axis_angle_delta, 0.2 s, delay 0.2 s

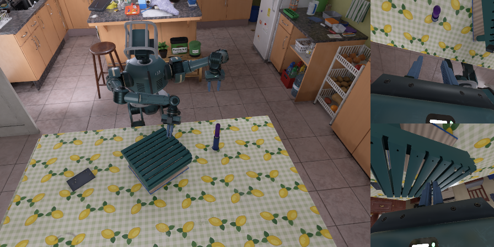R 512 26 225, 51 -32 -80, 52 86 -1, 6. L 389 352 404, 0 0 -100, -18 -98 0, 46. Base. Camera 1496 -163 1283, -69 20 -70, 30 95 -2

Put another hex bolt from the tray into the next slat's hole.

right position: 0.3 4.4 -1.8; rotation: -0.19 -0.84 0.51 9.5; gripper: 0.0
base: 0.0 0.0 0.0
